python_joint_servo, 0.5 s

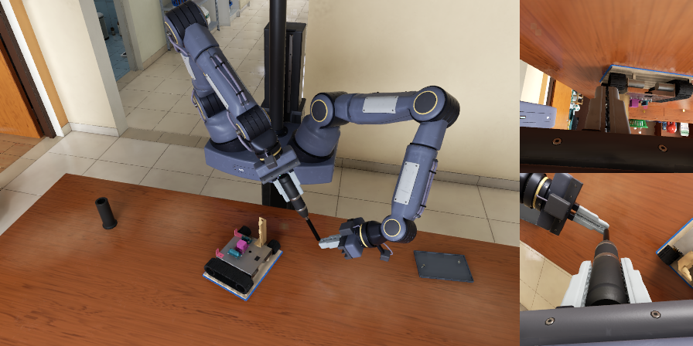R joints -34 37 6 104 1 28 11, 392 136 242, 9 49 -87, 45 -79 -41, 32. L joints 47 52 23 93 7 62 -132, 411 239 87, -14 -78 -60, 98 -17 0, 2. Torso joints 535. Base. Camera 1143 244 915, -76 -20 -62, -24 97 -1
right.servo_j([-0.601, 0.651, 0.103, 1.821, 0.026, 0.495, 0.191])
right.gripper.move(0.032)
left.servo_j([0.826, 0.900, 0.401, 1.619, 0.115, 1.078, -2.297])
left.gripper.move(0.002)
torso.move(0.535)
base.move(0.000, 0.000, 0.000)

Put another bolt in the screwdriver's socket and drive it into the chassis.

right.servo_j([-0.677, 0.647, 0.000, 1.820, 0.168, 0.502, 0.515])
right.gripper.move(0.000)
left.servo_j([0.827, 0.899, 0.401, 1.623, 0.115, 1.077, -2.299])
left.gripper.move(0.000)
